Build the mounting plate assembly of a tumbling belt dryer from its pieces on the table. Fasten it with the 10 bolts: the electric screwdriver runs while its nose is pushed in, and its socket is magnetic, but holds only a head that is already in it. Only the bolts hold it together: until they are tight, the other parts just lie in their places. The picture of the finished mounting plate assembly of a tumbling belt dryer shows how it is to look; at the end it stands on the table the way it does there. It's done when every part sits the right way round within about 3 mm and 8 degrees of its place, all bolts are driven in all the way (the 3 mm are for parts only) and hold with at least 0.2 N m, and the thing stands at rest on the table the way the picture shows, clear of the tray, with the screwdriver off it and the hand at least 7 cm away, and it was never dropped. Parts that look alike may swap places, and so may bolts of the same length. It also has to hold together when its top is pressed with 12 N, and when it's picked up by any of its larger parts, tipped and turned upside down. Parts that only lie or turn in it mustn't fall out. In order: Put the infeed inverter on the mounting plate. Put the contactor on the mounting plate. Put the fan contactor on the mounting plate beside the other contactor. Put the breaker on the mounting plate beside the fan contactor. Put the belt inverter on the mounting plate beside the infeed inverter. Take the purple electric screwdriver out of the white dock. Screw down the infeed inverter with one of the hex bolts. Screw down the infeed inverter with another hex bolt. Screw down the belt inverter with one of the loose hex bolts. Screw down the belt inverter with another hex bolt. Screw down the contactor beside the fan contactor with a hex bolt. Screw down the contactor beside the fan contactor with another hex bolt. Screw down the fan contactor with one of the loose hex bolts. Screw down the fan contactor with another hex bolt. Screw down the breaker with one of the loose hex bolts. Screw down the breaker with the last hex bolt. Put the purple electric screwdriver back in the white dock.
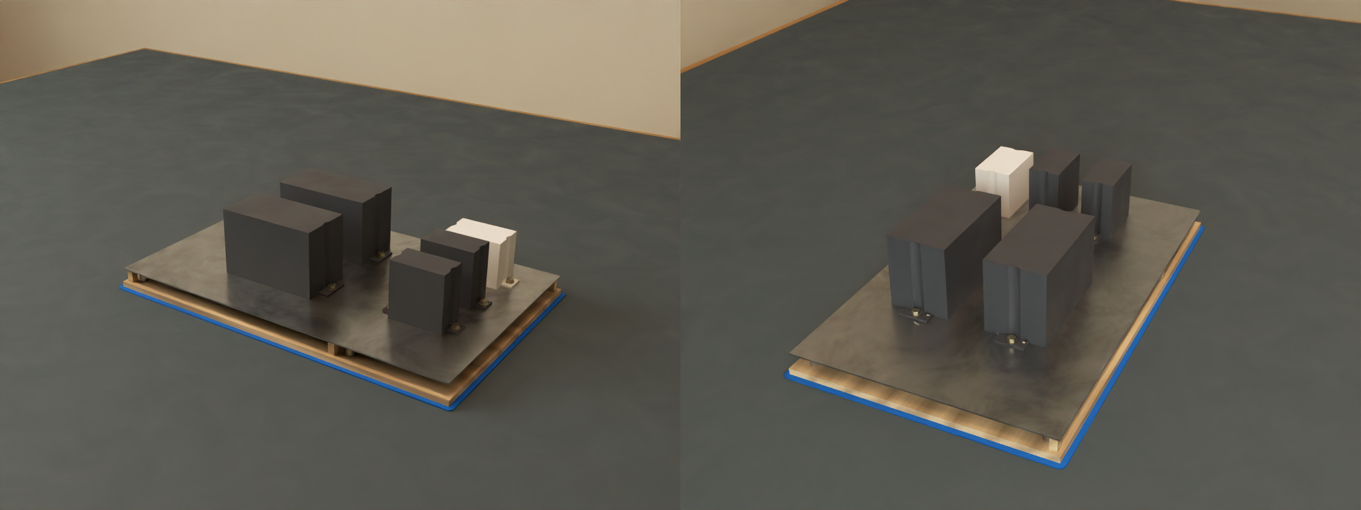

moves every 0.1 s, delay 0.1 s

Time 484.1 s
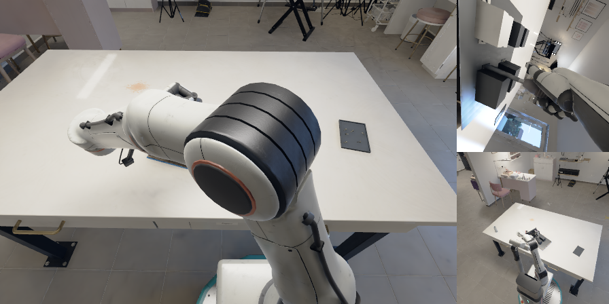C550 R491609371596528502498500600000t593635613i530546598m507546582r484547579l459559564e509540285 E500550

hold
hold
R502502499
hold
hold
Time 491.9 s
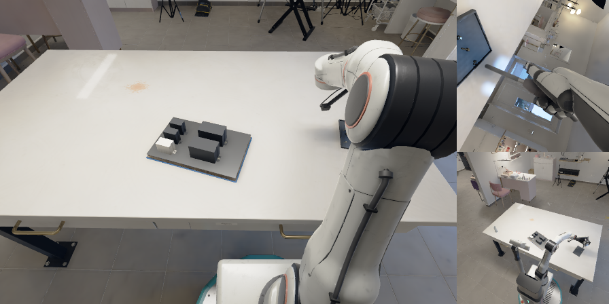C551 R642607386580529448555500584000t593635613i530546598m508546582r484547578l459559564e551539300 E500550

R499502499
R499500499501499501500
hold
hold
hold
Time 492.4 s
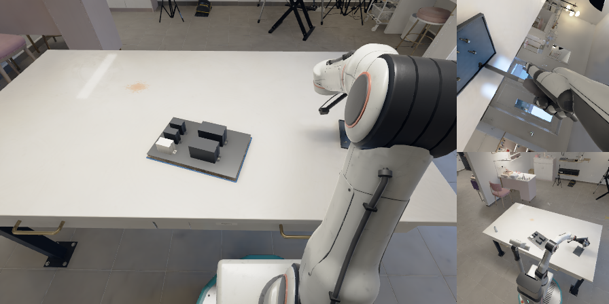C550 R641608386581529449554499584000t593635613i530546598m508546582r484547578l459559564e551539300 E500550

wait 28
R500499499
R500500499
R500502498
R500504498
R500504498
hold
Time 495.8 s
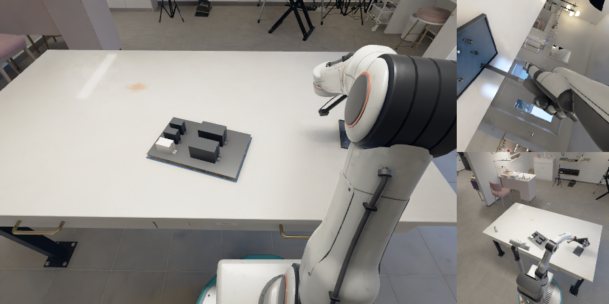C550 R642610386581529449554499584000t593635613i530546598m508546582r484547578l459559564e551539300 E500550

R499500499
hold
R500500499
R500500499
R500501499
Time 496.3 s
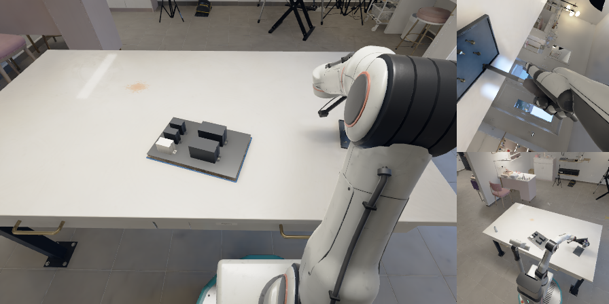C550 R642611386581529449554499584000t593635613i530546598m508546582r484547578l459559564e551540301 E500550

hold
R500500499
hold
R499500499
R500498499
hold
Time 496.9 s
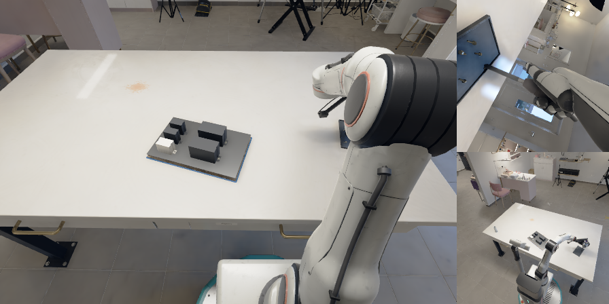C550 R642612386581529449554499584000t593635613i530546598m508546582r484547578l459559564e551540301 E500550

hold
hold
R499499499
hold
hold
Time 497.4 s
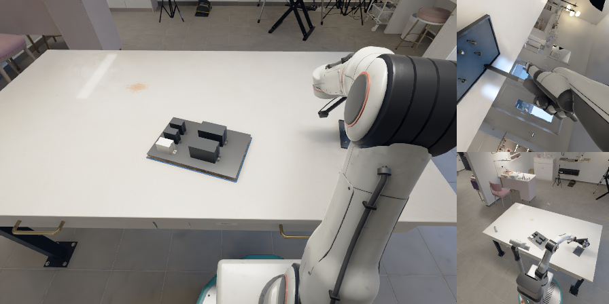C550 R642612385581529449554499584000t593635613i530546598m508546582r484547578l459559564e551540301 E500550

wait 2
R499499499
R497499499
hold
R498500497
R499499494500499500500
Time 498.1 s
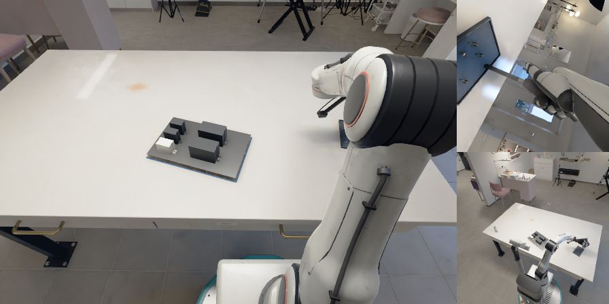C550 R641612386581529449554499584000t593635613i530546598m508546582r484547578l459559564e551540301 E500550

R498499491500498500500
R498499489500497500500
R498499488500497501500
R498499487500497501500
R498499488500497500500
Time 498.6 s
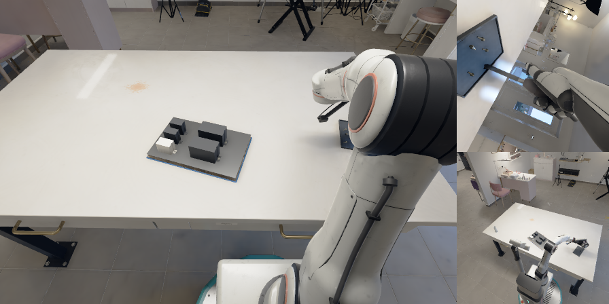C550 R640612382582530452551499586000t593635613i530546598m508546582r484547578l459559564e550537295 E500550

R497499487500497500500
R497499487500497500500
R498499487500497500500
R498499488500497500500
R497499488500497501500
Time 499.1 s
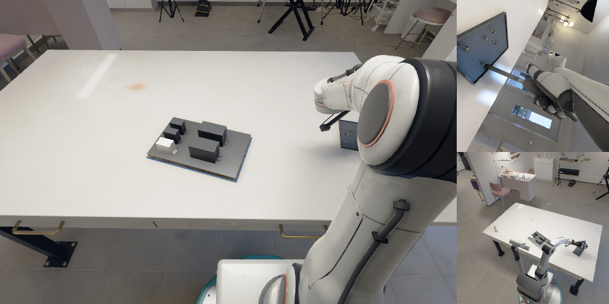C550 R639612375585529457545499589000t593635613i530546598m508546582r484547578l459559564e548534287 E500550

R497499488500497501500
R498499488500497500500
R499499488500497500500
R500499490
R501500492500499501500
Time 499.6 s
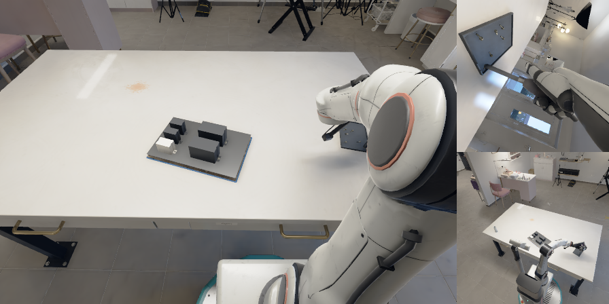C550 R638612370588529463539499592000t593635613i530546598m508546582r484547578l459559564e546532279 E500550

R501499494500498501500
R501499495
hold
R500500498
R500500499
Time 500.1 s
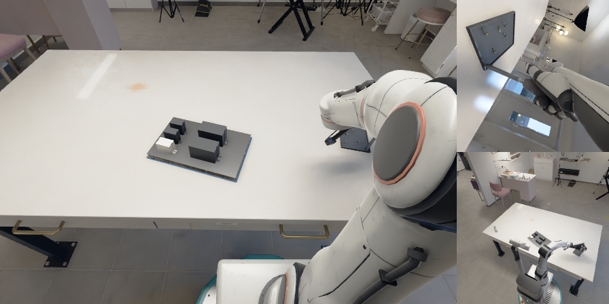C550 R638612367589530465538498593000t593635613i530546598m508546582r484547578l459559564e546531276 E500550

R500500500
R500500501
hold
hold
hold
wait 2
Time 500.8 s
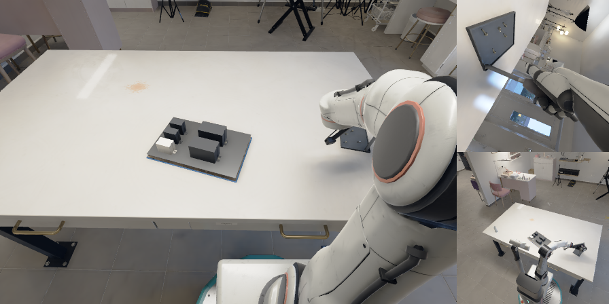C550 R638612368588530465538499593000t593635613i530546598m508546582r484547578l459559564e546531276 E500550

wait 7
R500499500
hold
R499498500
R499496500
R500494500
R500492500500500500500
